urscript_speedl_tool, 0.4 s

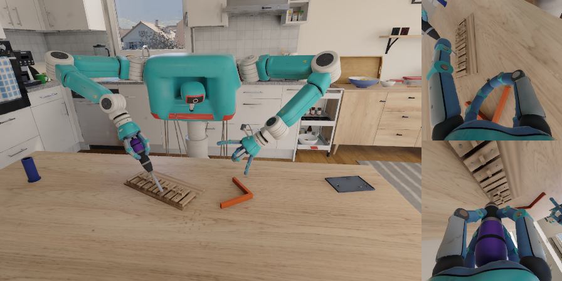R -262 378 750, 45 84 -30, 84 -51 -16, 28, tips 0 -21 123, 20 0 122, 0 21 122, -21 0 122. L 77 436 813, -76 65 10, 13 1 99, 0, tips 0 6 110, 84 0 118, 0 -5 110, -86 0 117. Base. Camera 535, -1 40 92, 100 2 0

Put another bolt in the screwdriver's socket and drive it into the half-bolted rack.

speedl(in_tool([0.000, 0.000, 0.000, 0.00, 0.00, 0.00]), a=5) # right
rq_move(227) # right
set_thumb([0.000, 0.000, 0.000]) # right
set_index([0.000, 0.000, 0.000]) # right
set_middle([0.000, 0.000, 0.000]) # right
set_ring([0.000, 0.000, 0.000]) # right
speedl(in_tool([0.033, -0.002, 0.031, 0.01, 0.06, -0.01]), a=5) # left
rq_move(255) # left
set_thumb([0.000, 0.000, 0.000]) # left
set_index([0.000, 0.000, 0.000]) # left
set_middle([0.000, 0.000, 0.000]) # left
set_ring([0.000, 0.000, 0.000]) # left
set_base([0.000, 0.000, 0.000])
